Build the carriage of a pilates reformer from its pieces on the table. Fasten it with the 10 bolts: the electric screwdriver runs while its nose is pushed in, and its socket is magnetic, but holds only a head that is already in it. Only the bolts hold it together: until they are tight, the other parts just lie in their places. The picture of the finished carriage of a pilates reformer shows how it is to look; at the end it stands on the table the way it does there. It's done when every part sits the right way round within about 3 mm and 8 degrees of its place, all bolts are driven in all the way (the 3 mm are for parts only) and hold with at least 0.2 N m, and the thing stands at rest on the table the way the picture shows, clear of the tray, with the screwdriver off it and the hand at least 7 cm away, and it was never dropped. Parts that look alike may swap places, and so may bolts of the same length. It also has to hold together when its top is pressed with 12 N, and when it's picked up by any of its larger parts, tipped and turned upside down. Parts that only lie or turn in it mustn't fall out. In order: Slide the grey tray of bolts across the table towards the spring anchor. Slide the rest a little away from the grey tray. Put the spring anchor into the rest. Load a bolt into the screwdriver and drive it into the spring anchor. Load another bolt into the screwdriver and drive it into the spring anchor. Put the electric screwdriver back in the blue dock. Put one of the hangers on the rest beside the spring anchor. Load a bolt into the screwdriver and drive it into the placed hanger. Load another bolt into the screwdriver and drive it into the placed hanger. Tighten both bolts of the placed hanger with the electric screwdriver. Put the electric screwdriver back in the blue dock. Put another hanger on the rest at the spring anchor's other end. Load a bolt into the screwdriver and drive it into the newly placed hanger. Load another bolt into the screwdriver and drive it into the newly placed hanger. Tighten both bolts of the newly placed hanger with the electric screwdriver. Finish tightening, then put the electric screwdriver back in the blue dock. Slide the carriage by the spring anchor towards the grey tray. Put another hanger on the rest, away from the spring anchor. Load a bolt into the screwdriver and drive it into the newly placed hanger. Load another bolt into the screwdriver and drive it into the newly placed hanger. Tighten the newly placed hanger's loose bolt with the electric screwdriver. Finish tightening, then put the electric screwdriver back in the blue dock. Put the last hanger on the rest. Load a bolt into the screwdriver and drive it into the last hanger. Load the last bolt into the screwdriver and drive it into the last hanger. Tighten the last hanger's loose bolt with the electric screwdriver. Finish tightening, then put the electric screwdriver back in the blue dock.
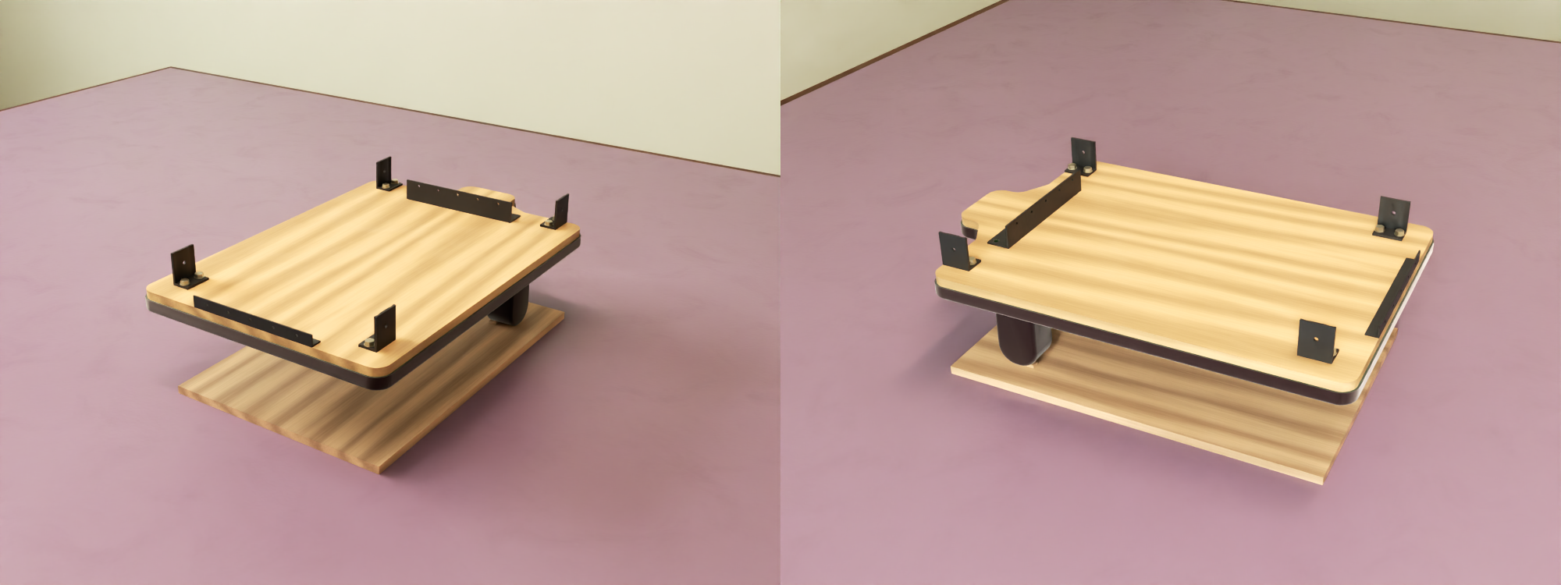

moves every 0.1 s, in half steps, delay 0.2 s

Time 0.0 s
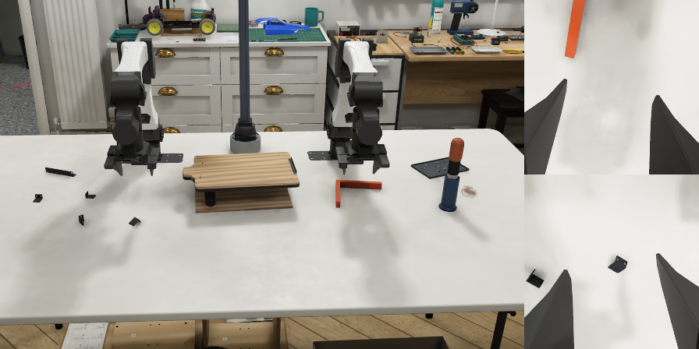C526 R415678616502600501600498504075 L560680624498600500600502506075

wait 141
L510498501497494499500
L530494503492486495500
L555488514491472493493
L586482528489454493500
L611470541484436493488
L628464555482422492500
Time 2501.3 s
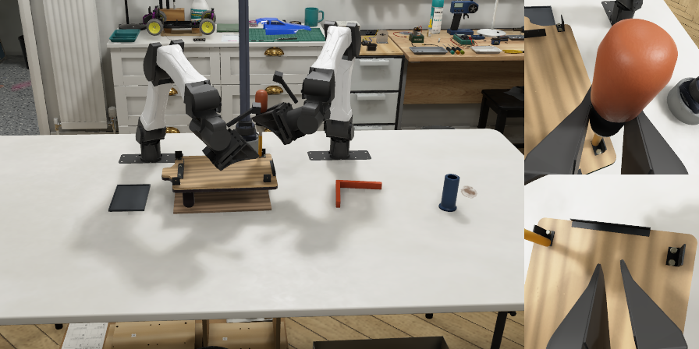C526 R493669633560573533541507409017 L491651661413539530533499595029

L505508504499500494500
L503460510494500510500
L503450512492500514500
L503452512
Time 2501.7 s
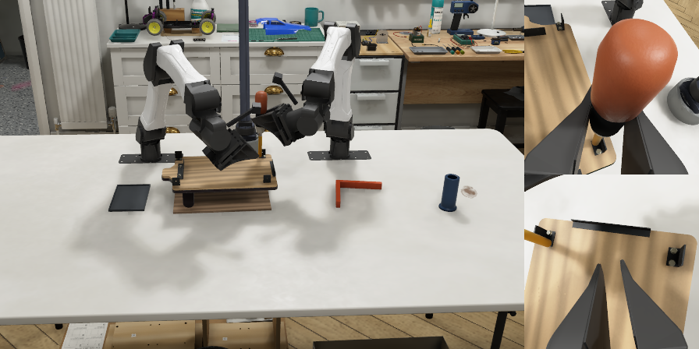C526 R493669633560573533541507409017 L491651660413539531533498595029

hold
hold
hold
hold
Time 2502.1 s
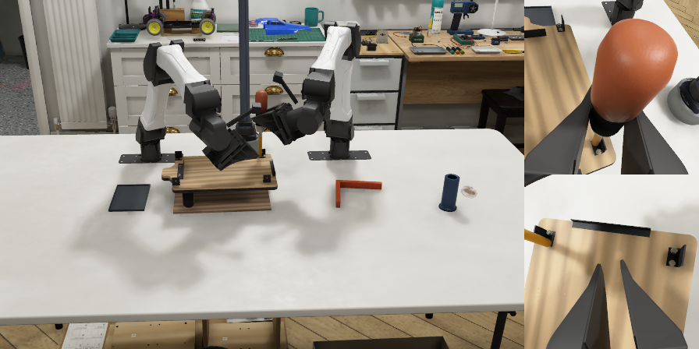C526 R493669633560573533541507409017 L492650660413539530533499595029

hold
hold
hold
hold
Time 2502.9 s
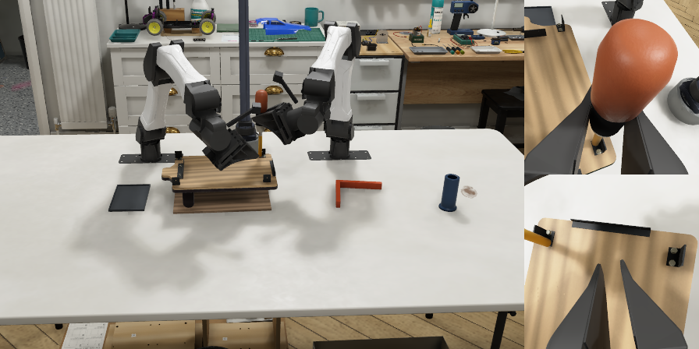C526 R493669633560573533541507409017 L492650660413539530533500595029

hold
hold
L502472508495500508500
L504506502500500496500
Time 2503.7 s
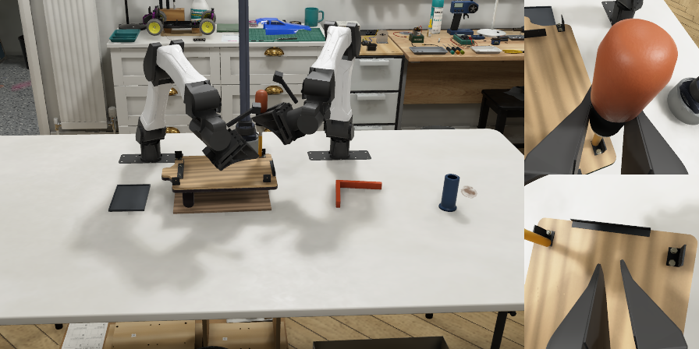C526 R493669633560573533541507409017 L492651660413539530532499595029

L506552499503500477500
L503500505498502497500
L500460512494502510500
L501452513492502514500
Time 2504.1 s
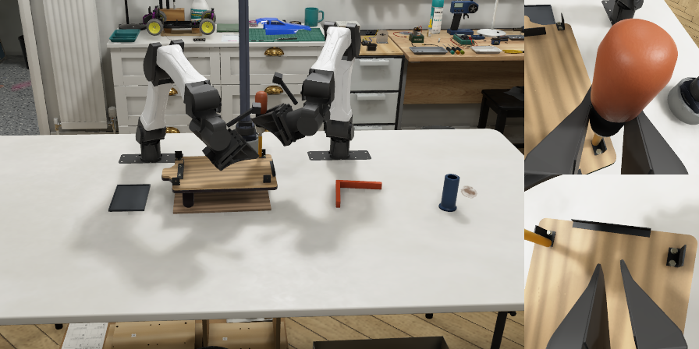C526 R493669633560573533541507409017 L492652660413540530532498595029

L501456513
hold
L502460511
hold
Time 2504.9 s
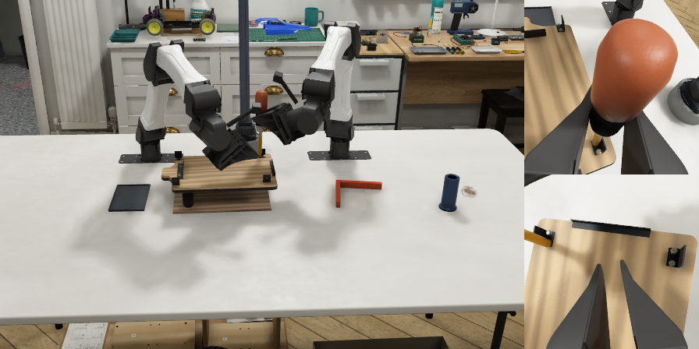C526 R493669633560573533541507409017 L492650660413539530533499594029

hold
hold
hold
hold
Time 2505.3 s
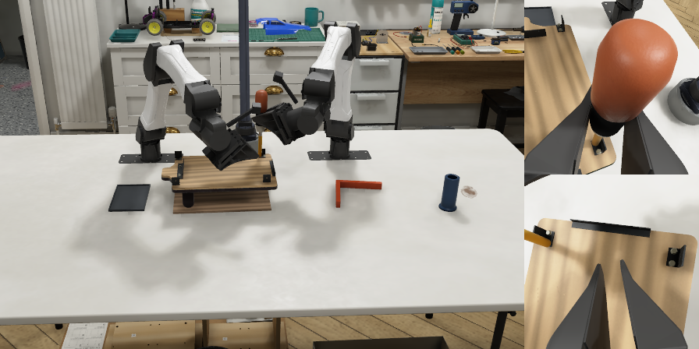C526 R493669633560573533541507409017 L492650660413539530533500594029

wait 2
L501464509
L501490506497500502500
L503528501502500487500
L504552500504500479500
L508570498506500471500
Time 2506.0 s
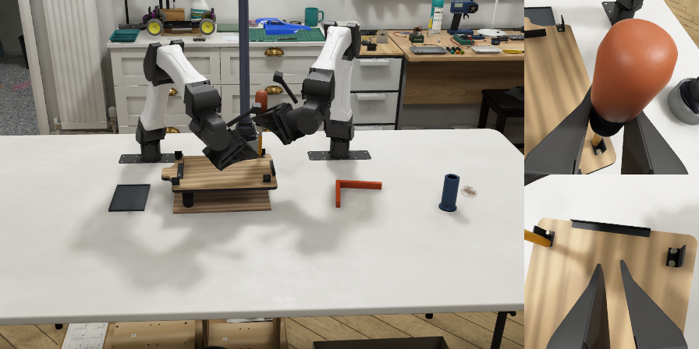C526 R493669633560573533541507409017 L492650660413539530533500594029

L508574498
L508570498506500471500
L507530503501500486500
L502474508496500505500
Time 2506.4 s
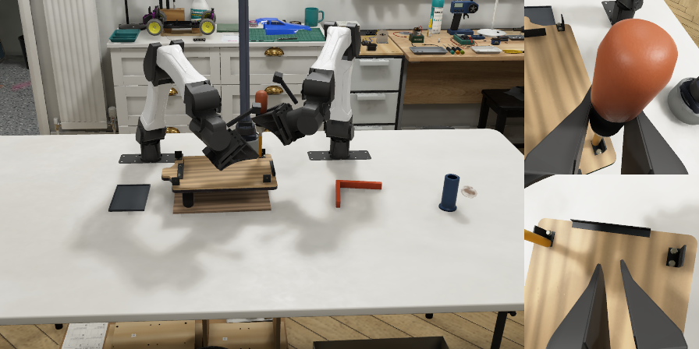C526 R493669633560573533541507409017 L491652660413540530533499595029

L502454511494500513500
L503454512
L502458511493500511500
hold
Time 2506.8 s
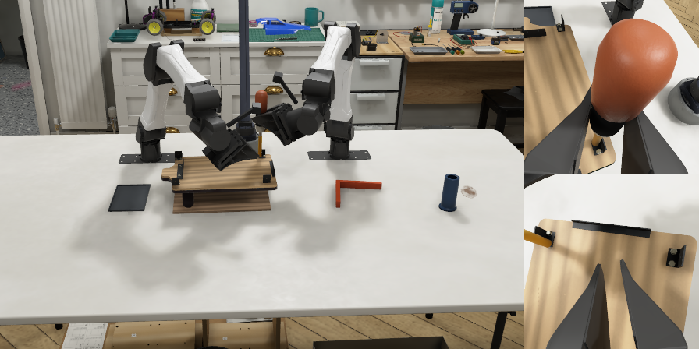C526 R492669633560573533541507409017 L491650660413539530533499594029

hold
L502462511
hold
hold
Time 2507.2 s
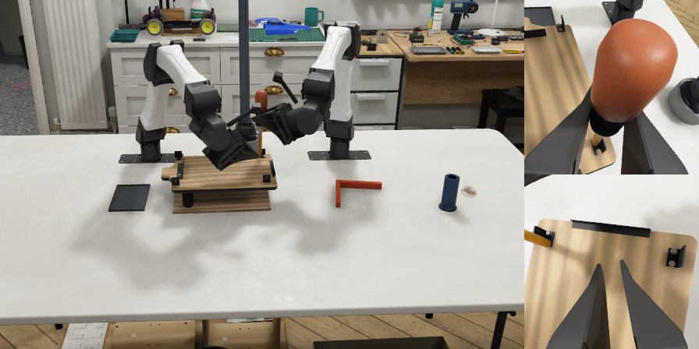C526 R493669633560573533541507409017 L491650660413539530533500594029

hold
hold
hold
hold
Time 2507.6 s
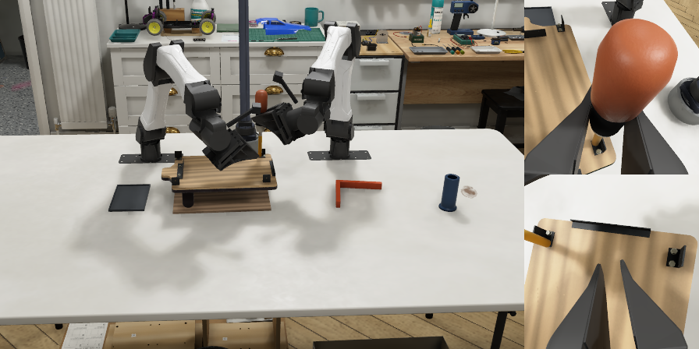C526 R493669633560573533541507409017 L492650660413539530533500594029

hold
hold
hold
hold
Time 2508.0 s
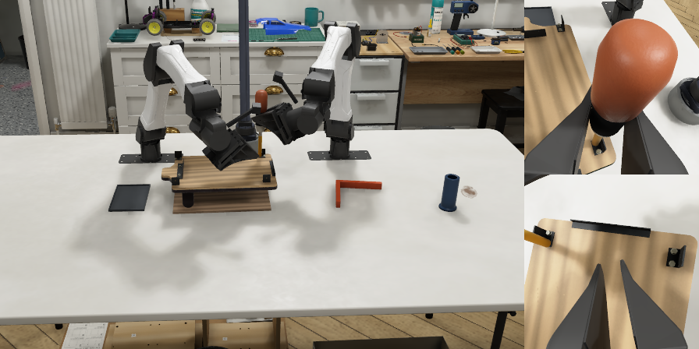C526 R493669633560573533541507409017 L492650660413539530533500594029

L502474508497500507500
L505510504500500496500
L506544499504500484500
L508564498505500474500
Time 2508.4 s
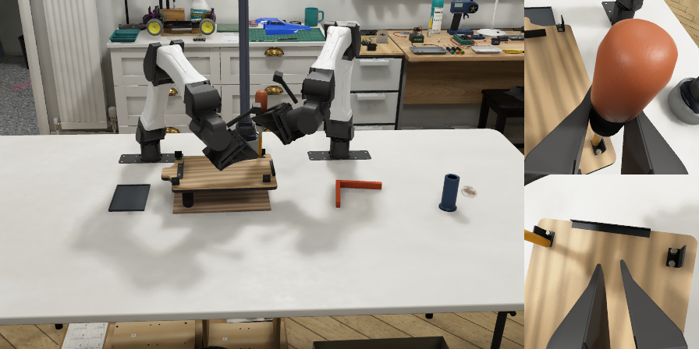C526 R493669633560573533541507409017 L492650660413539530533500595029

L510578497507500468500
L510578497
L509556499505500476500
L507500508500500496500
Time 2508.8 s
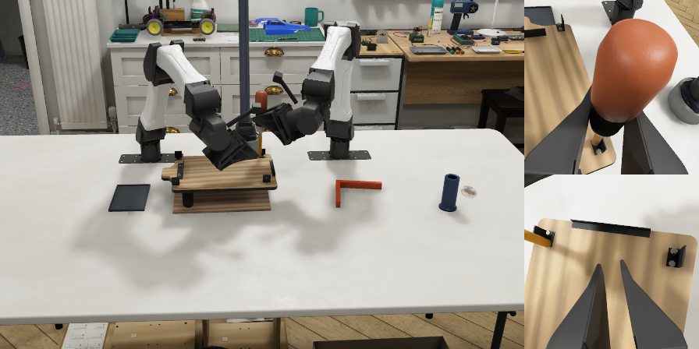C526 R493669633560573533541507409017 L492652660413540530533499595029

L504458514494500510500
L503452517494502513500
L502456515
hold
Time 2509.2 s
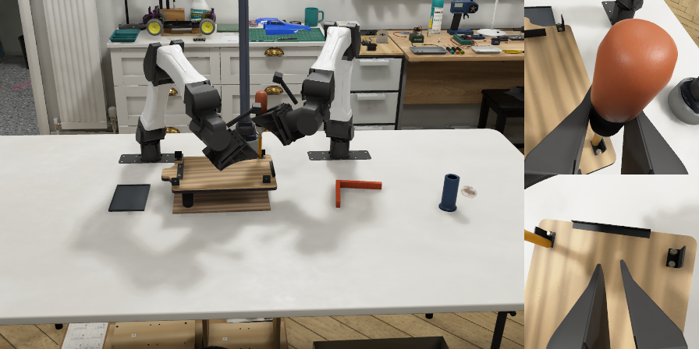C526 R492669633560573533541507409017 L492651660413539530533499595029

L503460512494500510500
hold
hold
hold
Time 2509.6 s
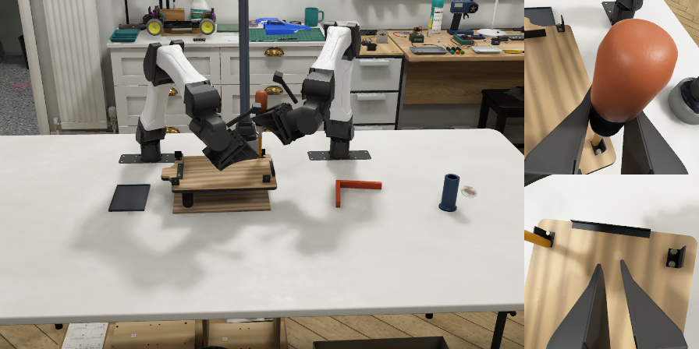C526 R493669633560573533541507409017 L492650660413539530533500594029

hold
hold
hold
hold
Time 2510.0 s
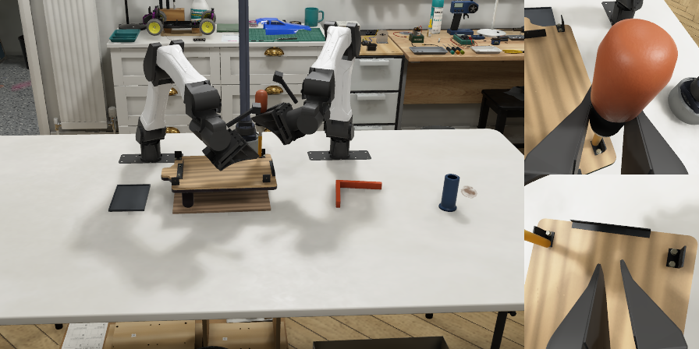C526 R493669633560573533541507409017 L492650660413539530533500594029

hold
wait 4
L502486508498500501500
L505524501503500489500
L506552499506500478500
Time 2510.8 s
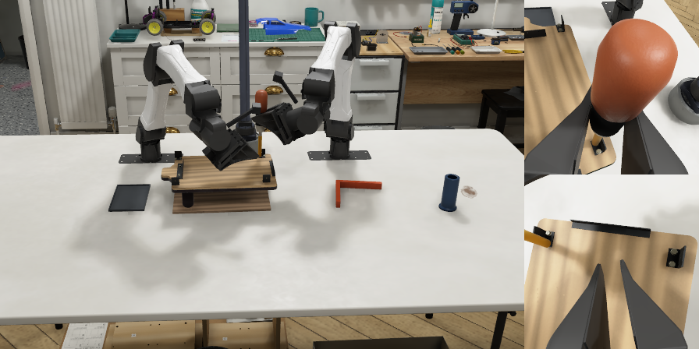C526 R493669633560573533541507409017 L492650660413539530533500594029

L507574496506500471500
L509580495507500468500
L510578497
L505536501503500482500
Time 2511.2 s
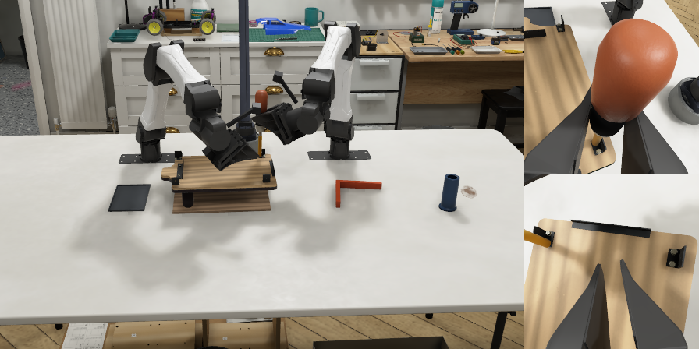C526 R493669633560573533541507409017 L492651660413540530533500594029

L502476508498500504500
L500452512495500512500
L500450512494500513500
L502456511
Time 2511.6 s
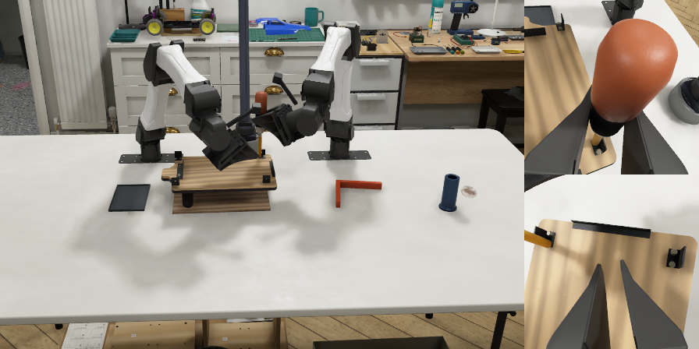C526 R492669633560573533541507409017 L491651660413539531533499594029

L502458511494500510500
hold
hold
L501460509
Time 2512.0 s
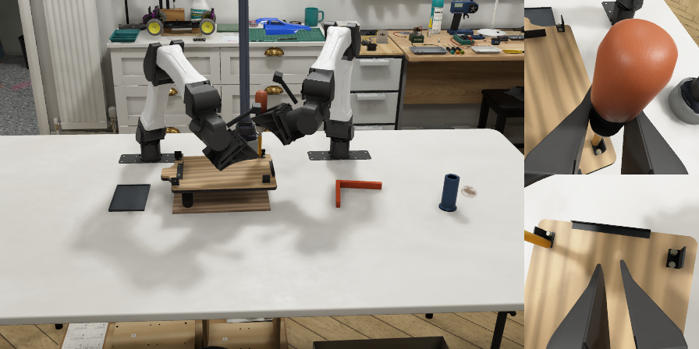C526 R492669633560573533541507409017 L491650660413539530533500594029

hold
hold
hold
hold
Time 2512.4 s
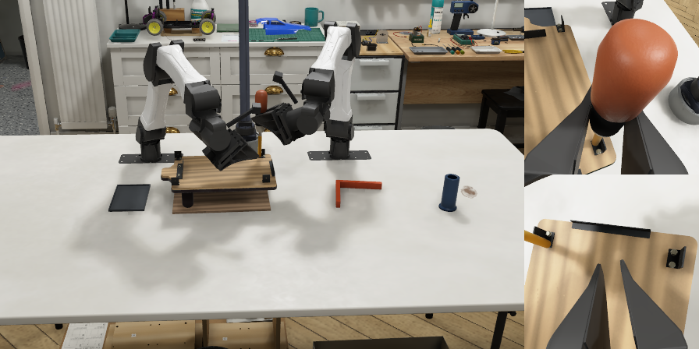C526 R493669633560573533541507409017 L491650660413539530533500594029

hold
hold
hold
hold
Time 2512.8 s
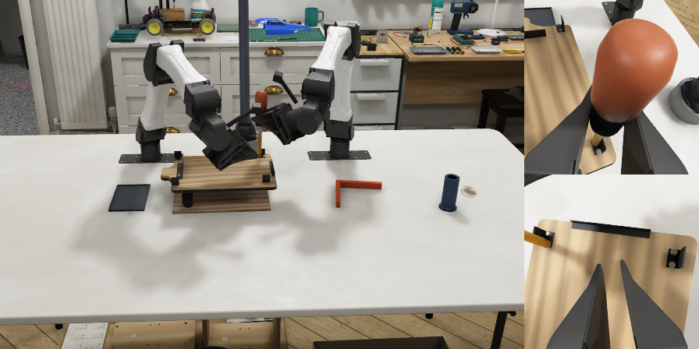C526 R493669633560573533541507409017 L491650660413539530533500594029

hold
L501462509
L503492505499500498500
L504530500503498486500
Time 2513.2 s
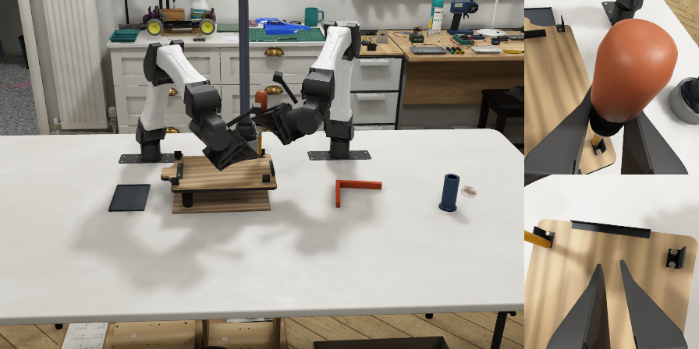C526 R492669633560573533541507409017 L491650660413539530533500594029

L505558497505498476500
L507576496507500468500
L507582496507500465500
L509576495507500468500
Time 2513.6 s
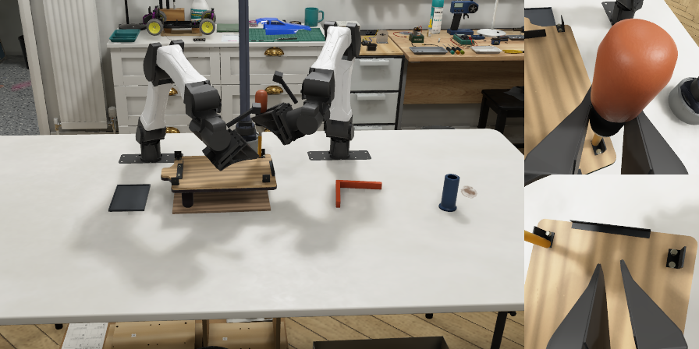C526 R492669633560573533541507409017 L491651660413539530533500594029

L508524505502500485500
L505466513497500507500
L505448516494500513500
L505450516
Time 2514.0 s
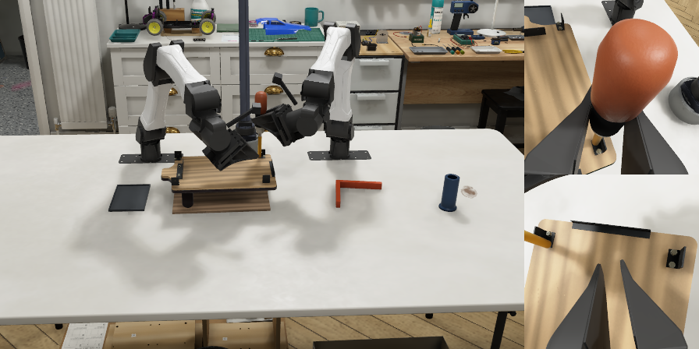C526 R493669633560573533541507409017 L491652660413540531533499594029

L504456514
hold
hold
hold
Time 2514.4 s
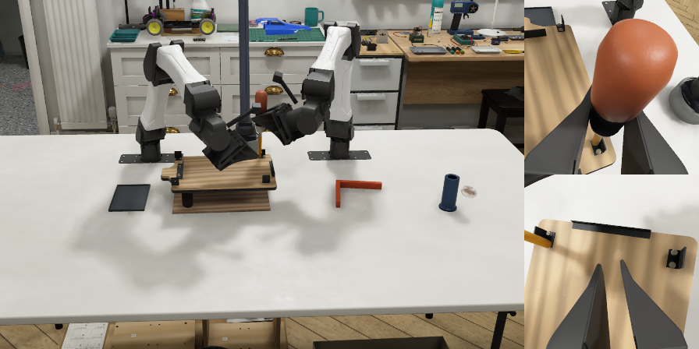C526 R492669633560573533541507409017 L491650660413539530533500594029

hold
hold
hold
hold
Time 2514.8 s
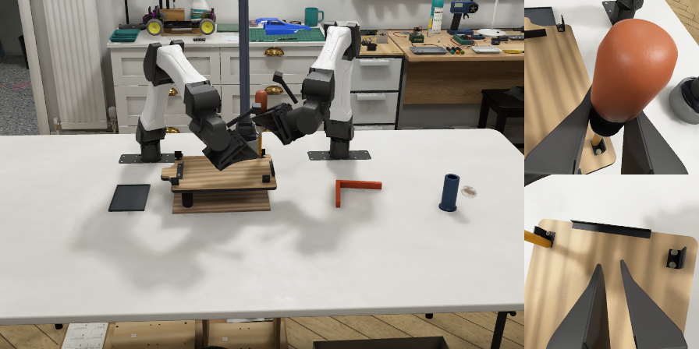C526 R493669633560573533541507409017 L492650660413539530533500594029

hold
hold
hold
hold
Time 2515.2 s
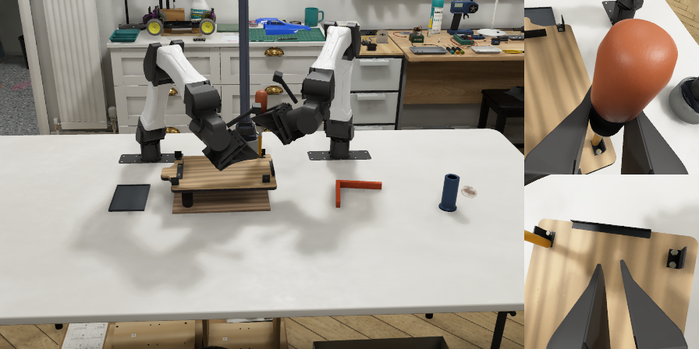C526 R493669633560573533541507409017 L492650660413539530533501594029

hold
hold
L503466512496500509500
L504500507501500497500
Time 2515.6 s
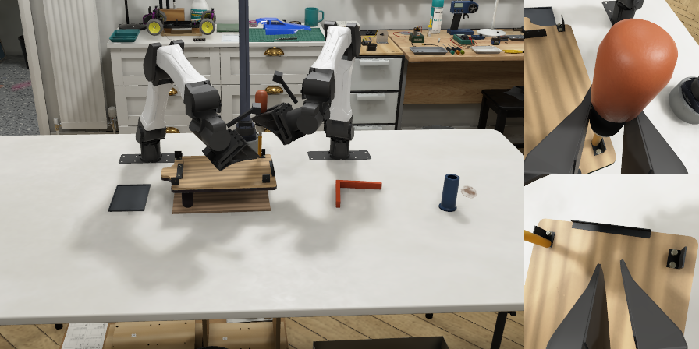C526 R493669633560573533541507409017 L492650660413539530533501594029

L504536500505500485500
L508562498506500475500
L511580498508500467500
L511582498507500465500
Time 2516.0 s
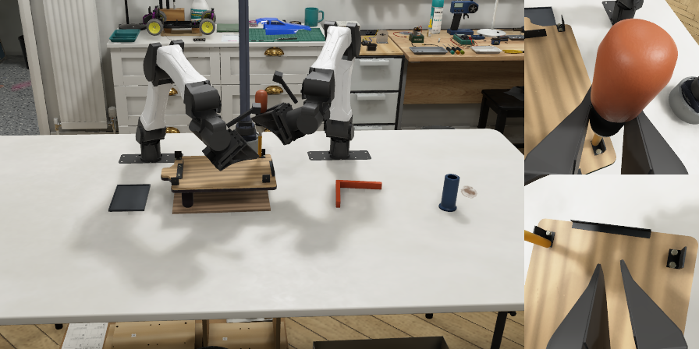C526 R492669633560573533541507409017 L492650660413539530533501594029

L512570500508500470500
L508514505501500490500
L505462509496500509500
L504450511495500512500
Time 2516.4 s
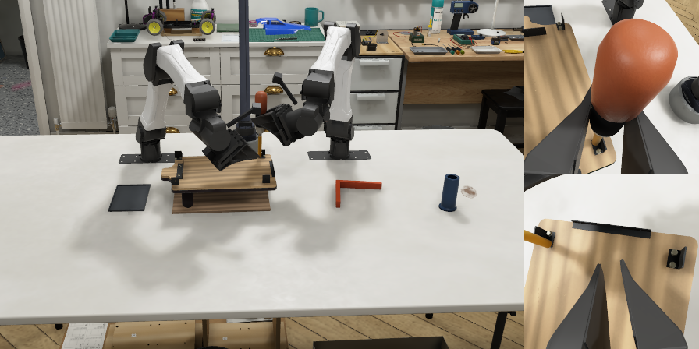C526 R493669633560573533541507409017 L491652660414540530533499594029

L504452511494500513500
hold
hold
hold
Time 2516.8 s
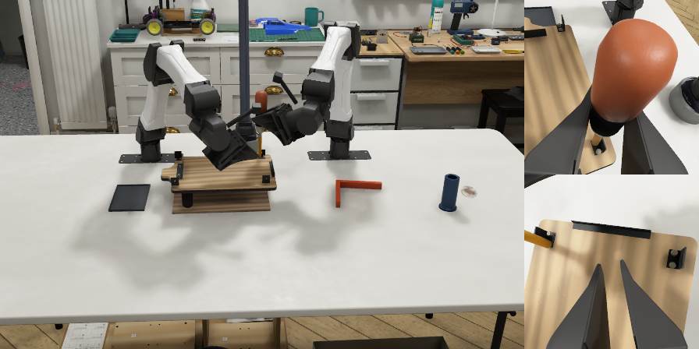C526 R492669633560573533541507409017 L492650660413539530533500594029

hold
hold
hold
hold
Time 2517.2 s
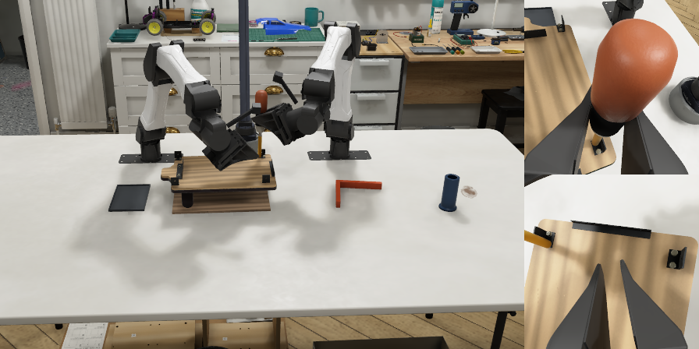C526 R492669633560573533541507409017 L492650660413539530533501594029

hold
hold
hold
hold
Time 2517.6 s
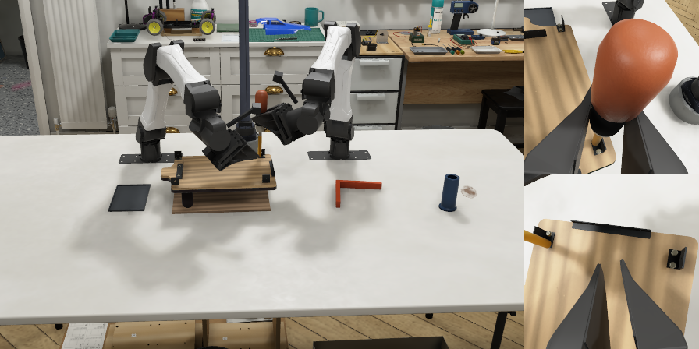C526 R493669633560573533541507409017 L492650660413539530533501594029

hold
hold
hold
L504470507497500507500
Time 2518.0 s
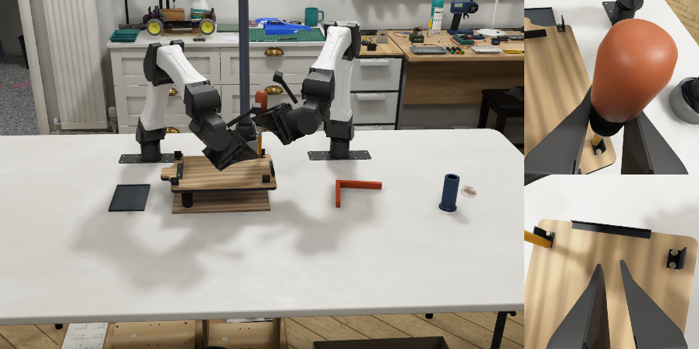C526 R492669633560573533541507409017 L492650660413539530533501594029

L505504504501500495500
L506540499506500483500
L510566497507500473500
L512584497507500465500
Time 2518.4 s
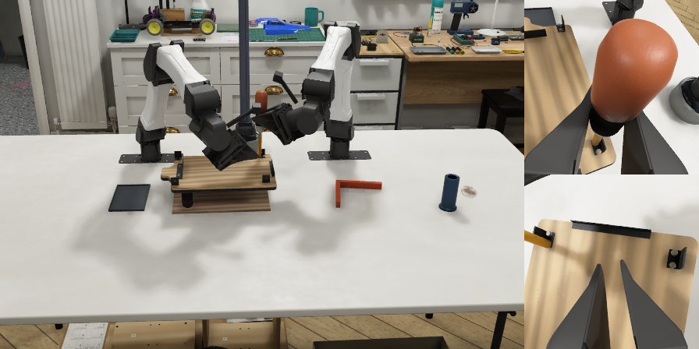C526 R492669633560573533541507409017 L492650660413539530533501594029

L512586497508500463500
L512568500506500471500
L508508509501500490500
L505458516496500509500
